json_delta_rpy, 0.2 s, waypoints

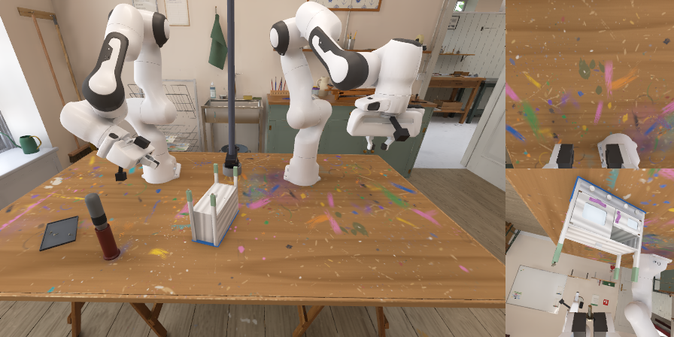R 429 -208 256, 4 83 -56, -97 -10 -21, 6. L 430 491 330, 1 0 -100, 0 -100 0, 27. Camera 1107 108 591, -89 0 -45, -1 100 1

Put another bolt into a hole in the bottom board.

{"right": {"position": {"x": -8.6, "y": 35.3, "z": -8.9}, "rotation": {"roll": 5.4, "pitch": 3.4, "yaw": -6.7}, "grip": 0.00}, "left": {"position": {"x": -0.1, "y": 0.2, "z": 0.0}}}
